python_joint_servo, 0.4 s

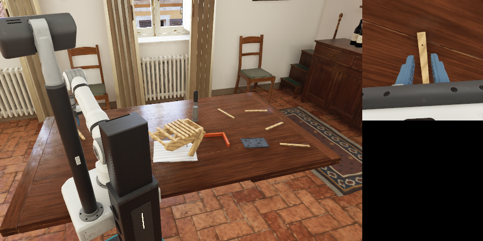R joints -1 55 71 0 54 -3, 730 12 49, 0 0 -100, 6 -100 0, 28. Torso joints 455. Base. Camera -782 227 874, 70 -50 -50, -58 -82 0
arm.servo_j([-0.018, 0.965, 1.241, 0.001, 0.941, -0.048])
arm.gripper.move(0.028)
torso.move(0.455)
base.move(0.000, 0.000, 0.000)

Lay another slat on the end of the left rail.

arm.servo_j([-0.016, 0.991, 1.241, 0.002, 0.909, -0.050])
